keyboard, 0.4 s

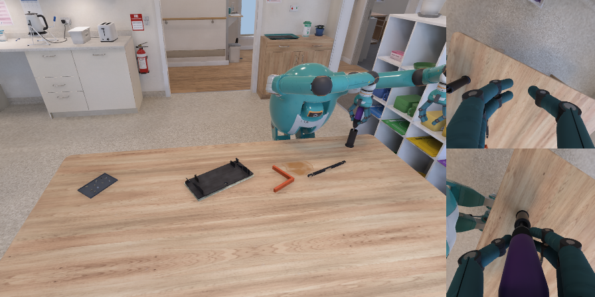R 730 662 1291, -2 100 1, 61 2 -79, 25, tips 0 -21 144, 12 22 146, -12 21 145. L 963 563 1099, 0 100 0, 52 0 -85, 24, tips 0 21 145, 12 -20 147, -12 -20 147. Base. Camera 1586, 0 55 84, 100 0 0

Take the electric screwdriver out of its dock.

R> r54 w2 k1 x15
